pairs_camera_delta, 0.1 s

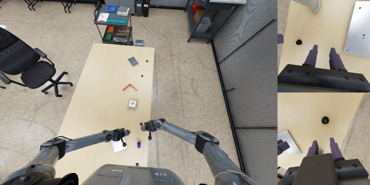R 52 356 923, -28 40 87, 93 -9 35, 36. L -113 392 908, 29 28 92, -93 31 20, 36. Base. Camera 1089, 0 -36 -93

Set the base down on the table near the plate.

R: position x=-1 y=+0 z=+0 | L: position x=-1 y=+0 z=+0 | base forward=+3 left=-2 turn_left=+2.8
